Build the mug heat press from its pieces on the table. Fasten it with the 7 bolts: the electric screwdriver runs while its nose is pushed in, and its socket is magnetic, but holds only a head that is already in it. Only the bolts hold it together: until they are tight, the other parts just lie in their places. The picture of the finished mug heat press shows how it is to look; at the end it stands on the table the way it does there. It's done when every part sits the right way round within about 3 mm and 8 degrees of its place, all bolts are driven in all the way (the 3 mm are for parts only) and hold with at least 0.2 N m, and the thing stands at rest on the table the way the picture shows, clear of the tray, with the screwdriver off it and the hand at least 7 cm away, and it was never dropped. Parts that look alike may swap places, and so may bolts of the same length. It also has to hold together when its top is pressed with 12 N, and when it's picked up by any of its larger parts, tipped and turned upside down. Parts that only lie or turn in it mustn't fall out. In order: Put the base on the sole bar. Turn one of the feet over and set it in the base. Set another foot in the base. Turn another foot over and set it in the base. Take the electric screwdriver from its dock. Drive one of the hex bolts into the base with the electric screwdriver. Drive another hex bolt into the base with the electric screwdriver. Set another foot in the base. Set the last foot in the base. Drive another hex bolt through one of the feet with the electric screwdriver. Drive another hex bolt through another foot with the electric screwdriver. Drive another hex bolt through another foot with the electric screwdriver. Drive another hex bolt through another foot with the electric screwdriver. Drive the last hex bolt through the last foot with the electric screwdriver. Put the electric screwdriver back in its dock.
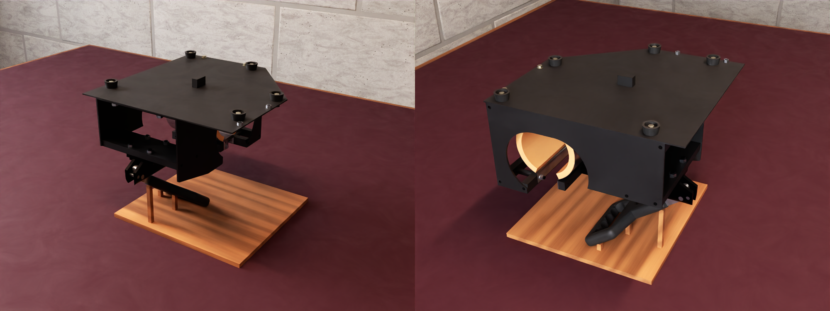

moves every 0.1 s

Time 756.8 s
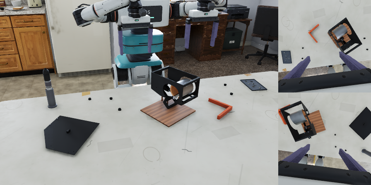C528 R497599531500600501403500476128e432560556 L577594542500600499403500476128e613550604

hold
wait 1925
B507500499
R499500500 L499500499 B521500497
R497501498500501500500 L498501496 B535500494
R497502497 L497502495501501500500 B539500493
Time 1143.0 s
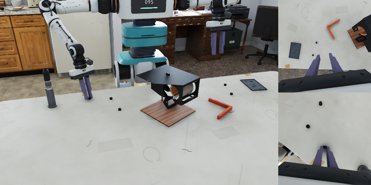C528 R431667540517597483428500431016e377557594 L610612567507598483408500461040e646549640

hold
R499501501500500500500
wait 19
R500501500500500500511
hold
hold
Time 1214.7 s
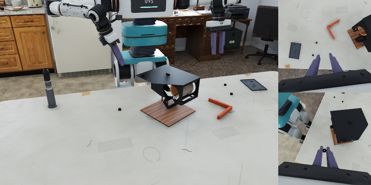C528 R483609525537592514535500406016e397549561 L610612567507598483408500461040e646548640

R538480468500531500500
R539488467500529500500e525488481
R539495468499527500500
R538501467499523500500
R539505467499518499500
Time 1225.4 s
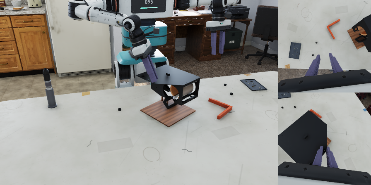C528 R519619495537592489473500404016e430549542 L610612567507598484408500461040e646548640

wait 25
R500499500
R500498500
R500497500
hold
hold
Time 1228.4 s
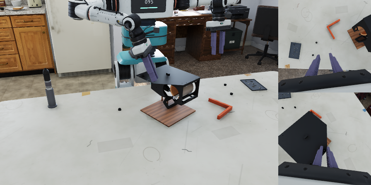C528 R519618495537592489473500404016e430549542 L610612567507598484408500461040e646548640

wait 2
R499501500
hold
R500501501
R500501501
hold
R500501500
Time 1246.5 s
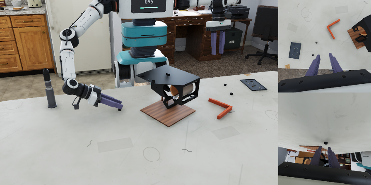C528 R478661512584550521476499597027e410589561 L610612567507598483408500461040e646548640

R498503501
R498503501499500499500
R499504500
R499506500500500500500
R499505500
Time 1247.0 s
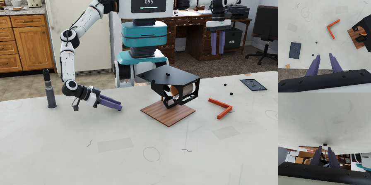C528 R477664512584550521476500597027e411590562 L610612567507598483408500461040e646548640

R499504500
R500503500
hold
R500501499
R500501500500500500497
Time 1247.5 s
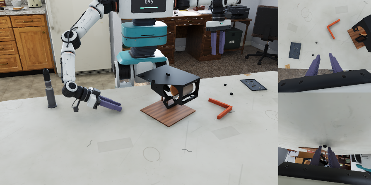C528 R477665512584550521476500597027e413591561 L610612567507598483408500461040e646548640

hold
R500500500
hold
hold
R500500500500500500497
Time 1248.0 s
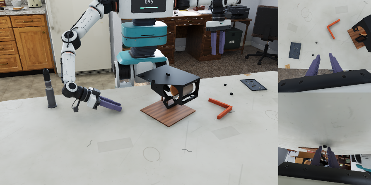C528 R477665512584550521476500597021e413591561 L610612567507598484408500461040e646548640

hold
R500500500500500500497
hold
R500500500500500500497
hold
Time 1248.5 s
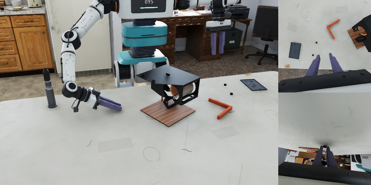C528 R477665512584550521476500597015e413591561 L610612567507598483408500461040e646548640

R500500500500500500497
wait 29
R501498500
R501493501
R501486501500498502500
R500480502499494504500
R500475502497486507500
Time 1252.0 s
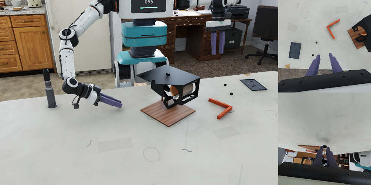C528 R477659513582552524472500596015e409587561 L610612567507598483408500461040e646548640

R500473501495477510500
R501474501493471513500
R500478502491468515500
R499481503488467515500
R498484502486466513500
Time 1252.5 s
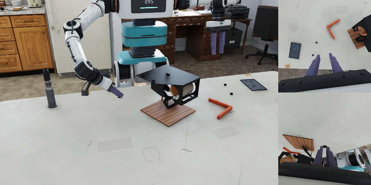C528 R477646514546574549427501568015e421575549 L610612567507598484408500461040e646548640

R497487502485466511500
R497488503484466509500
R497492502483467506500e499481496
R497497501483468503500
R496503500483469501500
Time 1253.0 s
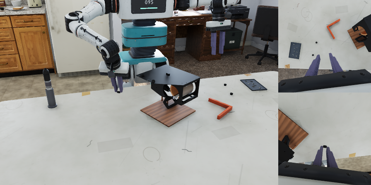C528 R476641515504593537401501510015e423565545 L610612567507598484408500461040e646549640

R496509500483468499500
R497514500483467497500
R498516499483467495500e478499511
R497517498483467492500
R498519498484467490500
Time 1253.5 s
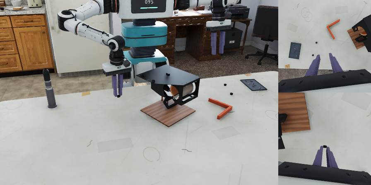C528 R474649514499600503414500449015e412564550 L610612567507598483408500461040e646548640

R498523499487469489500
R499526499489472489500
R499526498492478490500
R500523498495486493500
R501518498498493497500
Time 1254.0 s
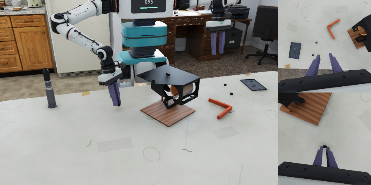C528 R474662513519597488447500415015e402569559 L610612567507598483408500461040e646548640

R501512500e502502499
R500507500
hold
hold
R500500500
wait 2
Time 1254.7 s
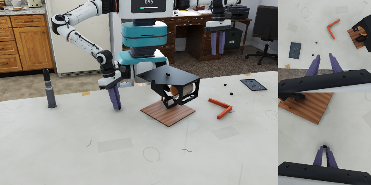C528 R474666513520597488448500414015e402570559 L610612567507598483408500461040e646548640

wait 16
R500500500499500499512
hold
R499500500500500500500
R500500500
hold
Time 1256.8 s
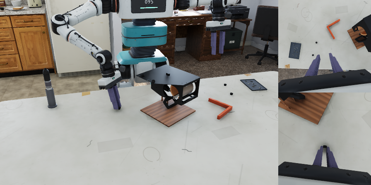C528 R474666513521597488448500414015e402570559 L610612567507598484408500461040e646548640

hold
hold
hold
hold
R500497500
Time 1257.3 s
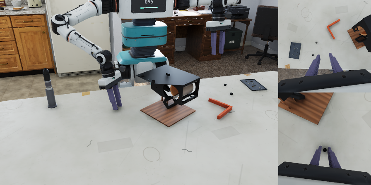C528 R474666513521597488448500414027e402570559 L610612567507598483408500461040e646548640

R500494500
R500491501
R500491501
R500494500
hold
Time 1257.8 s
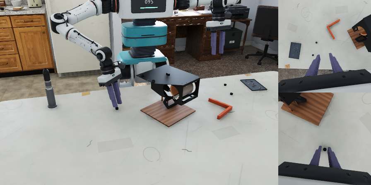C528 R474662513521597488448500414027e401569560 L610612567507598483408500461040e646548640

hold
hold
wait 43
R500502500
R501504499
R501506498
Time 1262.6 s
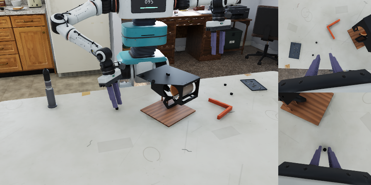C528 R474663513521597488448500414027e401569559 L610612567507598483408500461040e646548640

R500507497
R499506498
R500505499
R500505500
R500505500
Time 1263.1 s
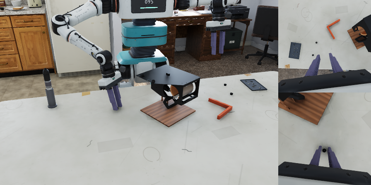C528 R474666512521597488448500414027e402571559 L610612567507598483408500461040e646548640

R500503500
hold
hold
R500500500500500500484
hold
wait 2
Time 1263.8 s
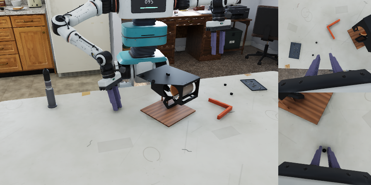C528 R474667512521597488448500414016e403571559 L610612567507598483408500461040e646548640

hold
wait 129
R500499500
R500494500
R500487500
R500480499
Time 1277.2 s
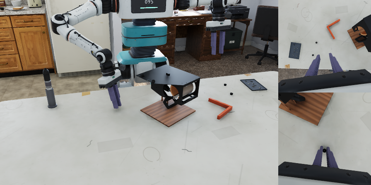C528 R474663512521597488448500414016e402570559 L610612567507598484408500461040e646548640

R502473498
R503462498e496483499
R505453498
R509449498
R513449497
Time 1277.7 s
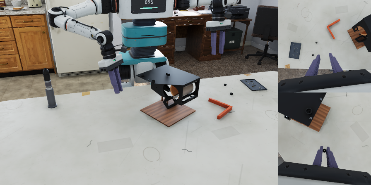C528 R477639511521597487448500414016e400562559 L610612567507598484408500461040e646549640

R516449496
R519450496500501500500e512481489
R522450496 Le500501501
R526451496501501500500e521480485
R530453494501501500500
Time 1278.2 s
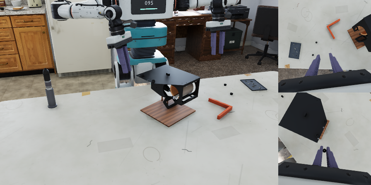C528 R489611508521597487447500415016e407552553 L610612567507598484408500461040e646549640

R534454491500502500500
R537459491
R540461489499501500500
R542466488499502500500
R544471487
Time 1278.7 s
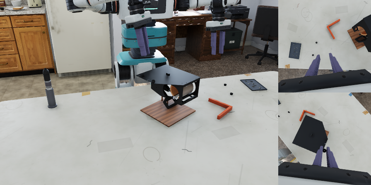C528 R508591503520597487445500417016e428541543 L610612567507598484408500461040e646549640

R546477486499502500500e548483491
R548484486 Le500499501
R549495485499501499500e553493498
R549507485499501499500
R545519485
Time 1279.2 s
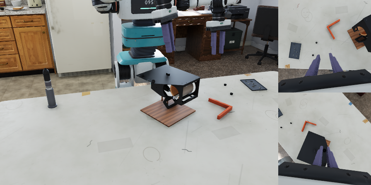C528 R537586495519597487443500418016e458536541 L610612567507598483408500461040e646548640

R539534488499501500500
R528543490
R519547493
R511544495e507521499
R506538497 Le500503501
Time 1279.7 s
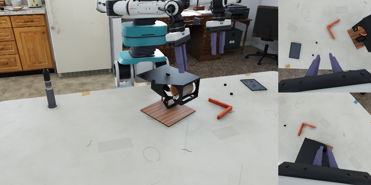C528 R550608491519597486442500419016e474547542 L610611567507598483408500461040e646547640

R504528499499500499500e501513500
R502520499 Le500505501
R500506499
hold
R500501500
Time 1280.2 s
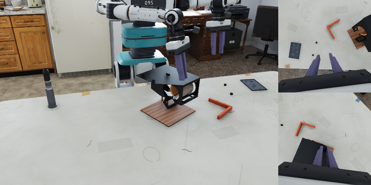C528 R550615491520597485442500419016e474551542 L610612567507598483408500461040e646549640

hold
hold
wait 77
R500501500
R500503500
R500506500
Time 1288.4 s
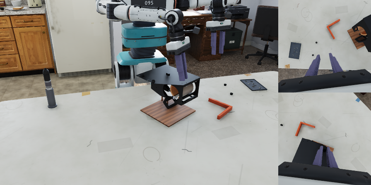C528 R550616491520597486442500419016e474551542 L610612567507598483408500461040e646549640

R500507500
R501507501
R501506501
R500505500
hold
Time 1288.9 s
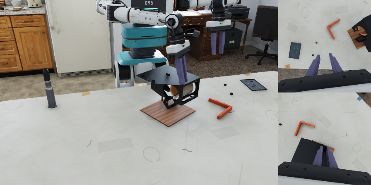C528 R551619491520597486442500419016e474553542 L610612567507598484408500461040e646549640

R500501500
R500502500
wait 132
R500502500500500500515
R500502500500500500509
hold
hold
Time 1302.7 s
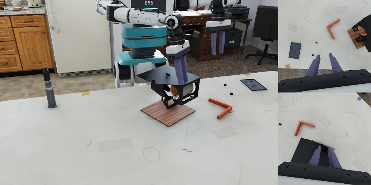C528 R551620491520597486442500419031e474553542 L610612567507598484408500461040e646549640

R500498500
R501494500
R499487501
R496482502
R489479502
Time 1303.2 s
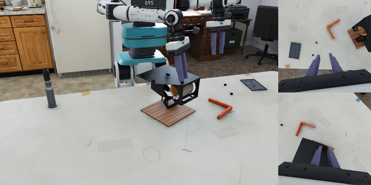C528 R550615492520597485442500419025e473551542 L610612567507598483408500461040e646549640

R476476505500500500505
R464475508500499500503e455484493
R456478510500499499500
R452482511500499499506
R451485510500498499500
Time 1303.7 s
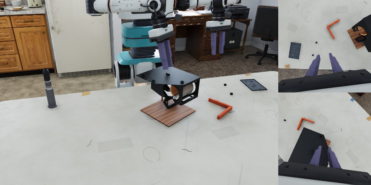C528 R530603496521596484443499418028e448544539 L610612567507598483408500461040e646548640

R450486510500498499506e448494508
R449490511500498499500
R448492511500497499504
R447493510500497498500
R447495509500497498505e450503523
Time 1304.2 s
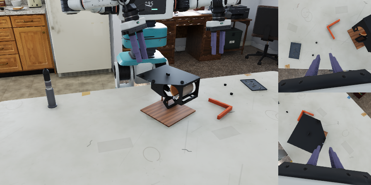C528 R502597502525595483446499416038e419544547 L610612567507598483408500461040e646549640

R446495509499496498500
R446494510499496498506
R447496511499496497500
R448498511499496497507
R447498510499496497500e464506540
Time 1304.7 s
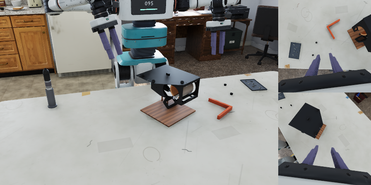C528 R473594507532593482452499412056e393548565 L610612567507598484408500461040e646549640

R446498510499495497506
R447499511499495497500
R448501511499496496500
R448501510499496496500
R448502509499496497500
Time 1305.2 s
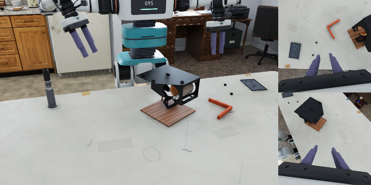C528 R443594513541590482460500408062e379553588 L610612567507598483408500461040e646549640

R450502509499496497500
R451502509499496497500
R450502507499496498500
R449504507499497498500
R449507508499497498500
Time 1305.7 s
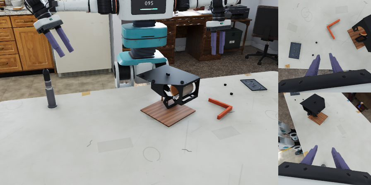C528 R415595518548586483467500406062e375554602 L610612567507598483408500461040e646549640

R450510509499497498500
R451513508500498498500
R451517508500499499500
R454522507499499500500
R461529506499499500500
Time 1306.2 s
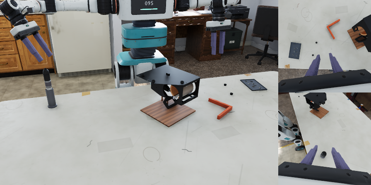C528 R388603522552584484470500404062e374554605 L610612567507598483408500461040e646549640

R473534503500499500500
R486536499
R500535497
R508531497500500500500
R509522498
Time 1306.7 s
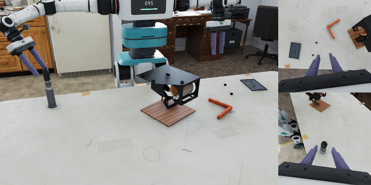C528 R382620522552584485472500404062e375555602 L610612567507598483408500461040e646549640

R507513499
R504506500
R501501500
hold
hold
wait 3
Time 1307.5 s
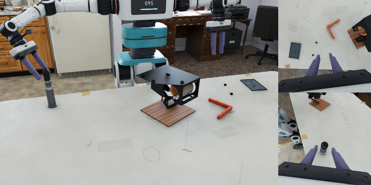C528 R384625522552584484471500404062e375555602 L610612567507598484408500461040e646549640

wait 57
R500501500
R503507500
R506513500
R507514500
R507512500
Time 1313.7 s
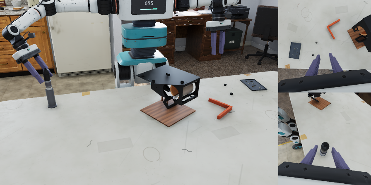C528 R386630522552584484472500404062e375555601 L610612567507598484408500461040e646549640

R508511499
R508511498
R507509497
R504507498
R503506499
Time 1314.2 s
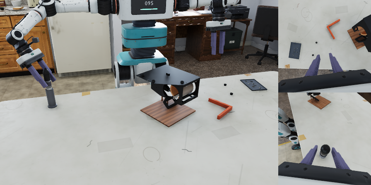C528 R390635521552584485472500404062e375555600 L610612567507598484408500461040e646549640

R503505499
R503503499
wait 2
R500500500500500500460
R500500500500500500460
R500500500500500500460
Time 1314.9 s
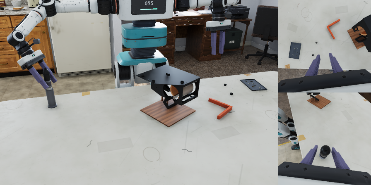C528 R391637521552584484471500404062e375556600 L610612567507598484408500461040e646549640

hold
R500500500500500500460
hold
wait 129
L497501500500500501500
L493502501500501504500
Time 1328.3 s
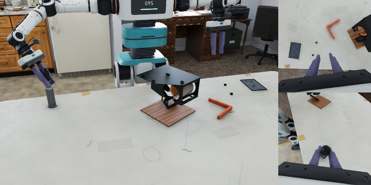C528 R391637521552584484471500404030e375556600 L609612567506598483408499461040e646549640

L488503502501501506500
L483504502502500508500
L477505502502500511500
L473504503502501514500
L469502503501500516500
